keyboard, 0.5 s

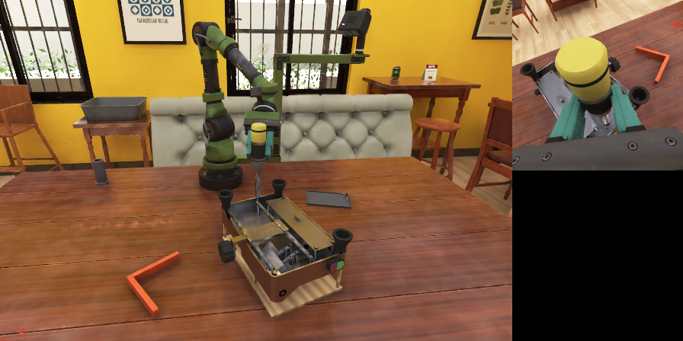R 9 286 731, -12 58 -81, -99 0 14, 37. Camera 535, 0 42 91, 100 -1 0

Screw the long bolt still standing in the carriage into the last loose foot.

> r24 s5 x9
